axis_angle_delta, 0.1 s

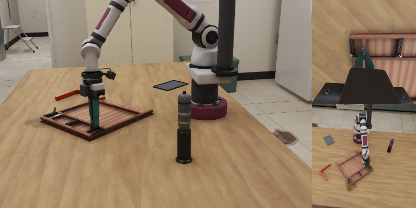R 410 118 796, 2 9 -100, 57 -82 -6, 6. Camera 360 1285 1254, -13 -94 -33, -99 14 -2

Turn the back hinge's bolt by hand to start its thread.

position: 0.0 0.0 -0.1; gripper: 0.8
